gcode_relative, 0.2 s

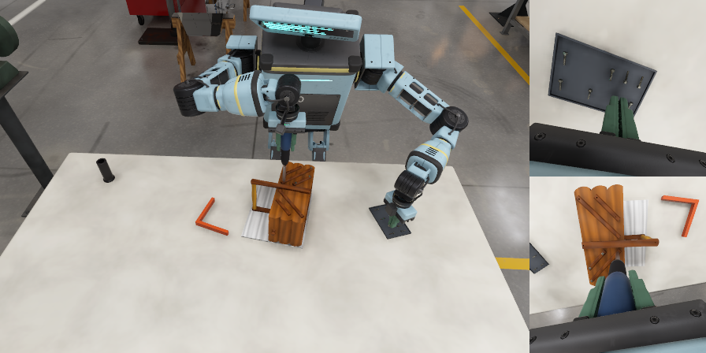R 420 -75 1081, 0 0 -100, 0 -100 0, 34. L 493 326 793, 0 0 -100, 91 42 0, 2. Base. Camera 1283 -98 1823, -70 -4 -71, -5 100 0

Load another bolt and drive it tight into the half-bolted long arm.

T1 G91 G1 X0.0 Y0.0 Z-0.4 A0.0 B0.0 C0.0 S0.6
T2 G91 G1 X-0.4 Y0.2 Z0.8 A0.0 B0.0 C0.0 S0.2
